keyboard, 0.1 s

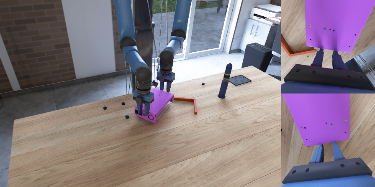R 18 709 867, 1 100 -1, 85 -1 -53, 30. L 150 711 1079, 3 100 4, -85 0 53, 31. Base. Camera 1547, 0 56 83, 100 0 0

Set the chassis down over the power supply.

R> f2 x1 L> x1
